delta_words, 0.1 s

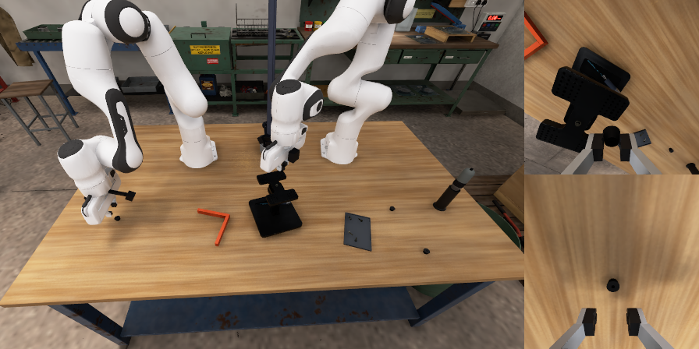R -549 705 547, 0 100 0, 6 0 -100, 32. L 80 546 623, 2 100 -1, 66 -1 75, 17. Camera 770, 1 69 72, 100 -1 0

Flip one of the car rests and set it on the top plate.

R right 0 L down 18 tipaway 0 close 4
